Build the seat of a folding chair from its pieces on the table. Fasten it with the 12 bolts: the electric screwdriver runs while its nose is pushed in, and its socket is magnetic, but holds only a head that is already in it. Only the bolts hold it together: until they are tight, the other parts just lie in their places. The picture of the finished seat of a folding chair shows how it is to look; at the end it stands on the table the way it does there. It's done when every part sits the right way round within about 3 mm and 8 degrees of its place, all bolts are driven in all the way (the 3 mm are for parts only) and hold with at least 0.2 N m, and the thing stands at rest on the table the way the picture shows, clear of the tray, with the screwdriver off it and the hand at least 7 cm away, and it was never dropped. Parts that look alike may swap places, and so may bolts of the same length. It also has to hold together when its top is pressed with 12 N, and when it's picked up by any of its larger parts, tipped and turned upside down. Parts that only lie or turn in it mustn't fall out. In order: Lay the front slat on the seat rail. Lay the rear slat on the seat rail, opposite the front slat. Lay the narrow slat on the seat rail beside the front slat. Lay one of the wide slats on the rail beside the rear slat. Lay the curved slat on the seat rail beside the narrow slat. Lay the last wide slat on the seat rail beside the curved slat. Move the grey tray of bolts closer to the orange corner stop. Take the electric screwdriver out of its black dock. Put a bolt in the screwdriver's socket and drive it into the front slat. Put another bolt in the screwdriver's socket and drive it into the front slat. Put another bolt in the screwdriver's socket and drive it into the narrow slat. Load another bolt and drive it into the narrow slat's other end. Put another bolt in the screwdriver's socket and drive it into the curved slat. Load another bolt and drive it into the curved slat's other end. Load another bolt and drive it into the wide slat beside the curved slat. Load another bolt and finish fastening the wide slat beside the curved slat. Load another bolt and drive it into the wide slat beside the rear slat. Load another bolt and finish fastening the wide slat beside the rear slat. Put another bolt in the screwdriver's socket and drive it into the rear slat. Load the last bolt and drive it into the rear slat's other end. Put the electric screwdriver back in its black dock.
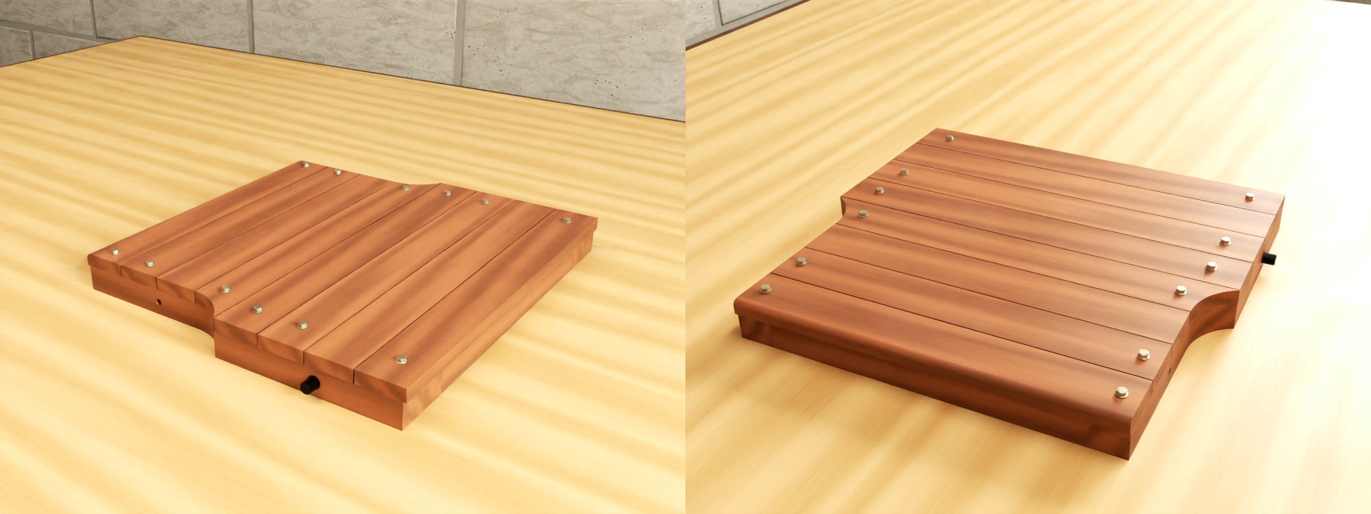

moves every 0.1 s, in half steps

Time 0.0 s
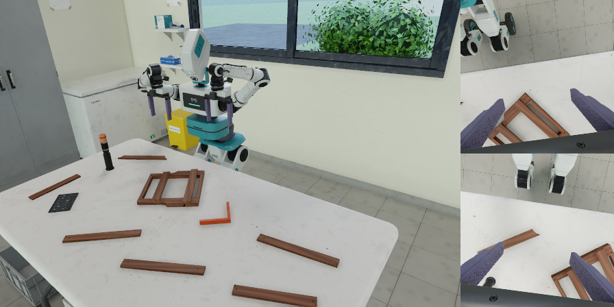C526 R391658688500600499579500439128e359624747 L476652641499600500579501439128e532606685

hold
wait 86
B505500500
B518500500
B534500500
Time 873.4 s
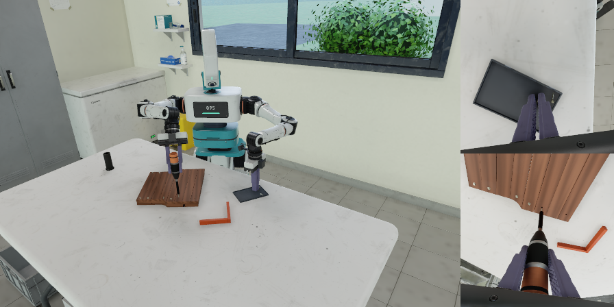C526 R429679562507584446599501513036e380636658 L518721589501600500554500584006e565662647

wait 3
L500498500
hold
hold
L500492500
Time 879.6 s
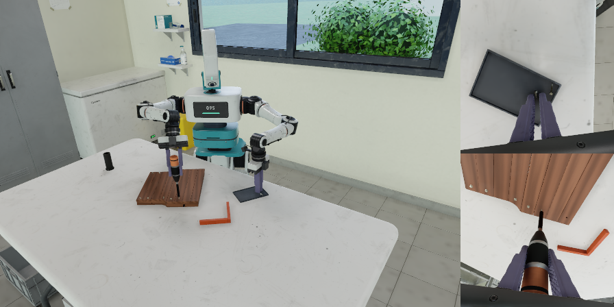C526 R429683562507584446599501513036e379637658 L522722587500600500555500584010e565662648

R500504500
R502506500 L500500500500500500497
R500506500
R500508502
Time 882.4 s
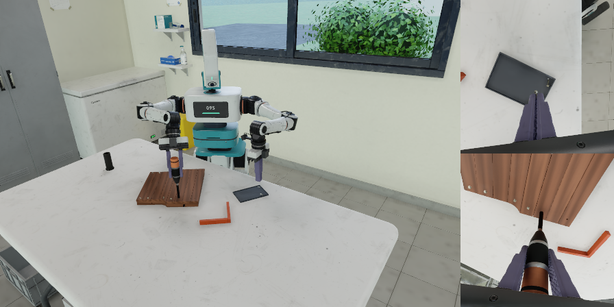C526 R429685562506584445599501513036e379638658 L522707587500600499555500584002e564656646

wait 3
L496500500
L482502503500498504500
L464502508502496508500
R502510500 L437502515503492514500
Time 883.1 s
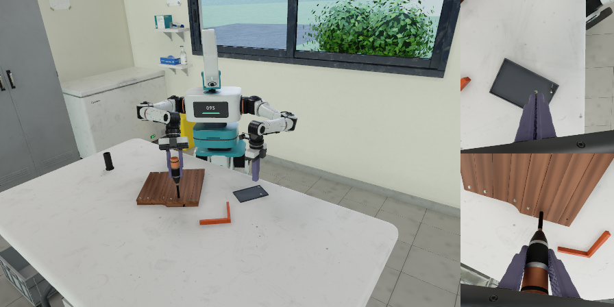C526 R429685562506584445599501513036e379638658 L516707588496600500553502585002e564656646

L415500522505490520500e488506493
R502512500e498500500 L401500525505488526500
L392498526507486528500e482516493
R500510500 L386496526507486528500
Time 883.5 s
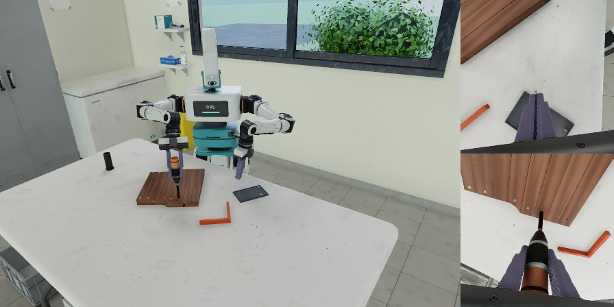C526 R429685563506584445599501513036e379637658 L494707594477597503543507590002e560658644

L386502526509486528500
R500510500 L386498526509488528500
L386496526509488528500
L388498528511488527500
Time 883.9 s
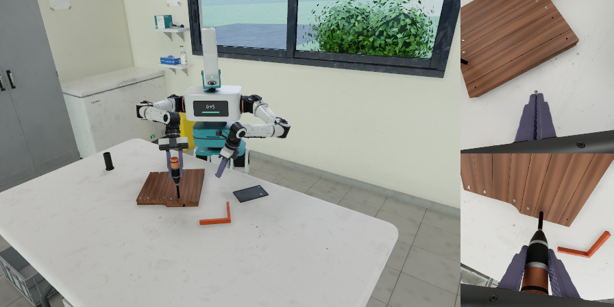C526 R429685562506584445599501513036e378637658 L469706600458590506532509594002e554664642

R502510500 L390496530511488527500
L392494530511488529500
L392492528511488529500
L391492524513488527500
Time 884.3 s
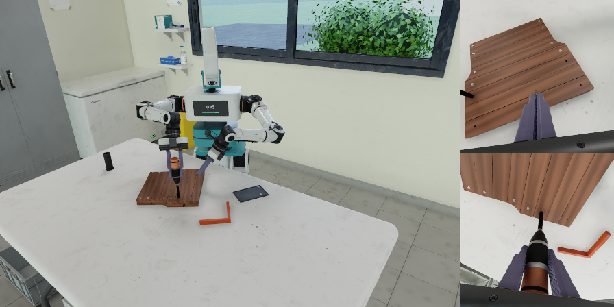C526 R429685562506584445599501513036e379637658 L445705606440580509522506597002e547670641

L393494524513488527500
R502510500 L399496523513490525500
L411502521511492523500
L433516519507494516500
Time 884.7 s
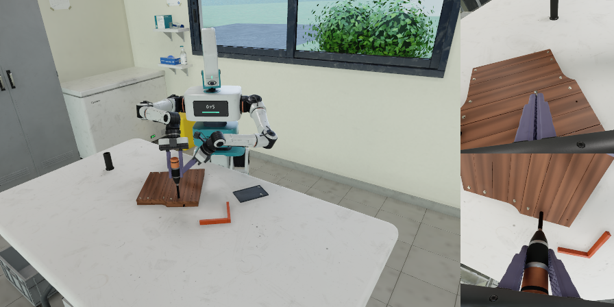C526 R429685562506584445599501513036e379637658 L424705611427567511515500599002e537677641

R500510498 L457530514503496512500
L480536507502498506500
L494538502
R502510500 L500530500
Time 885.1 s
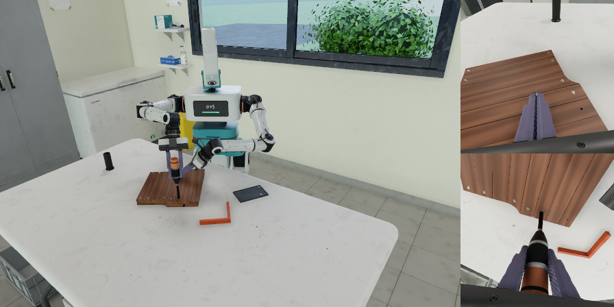C526 R428686562506584446599501513036e379637658 L420712613424564511514499599002e535682642

L502520498
R502510498500500498500 L502512498
hold
R502510500 L502506500
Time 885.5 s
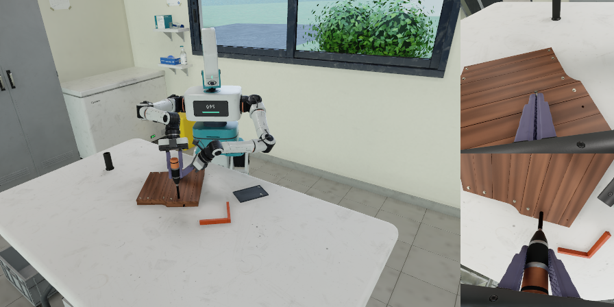C526 R428686562506584446599501513036e379638657 L420713613424564511514500599002e535683643

R502510500
hold
R502510498
hold
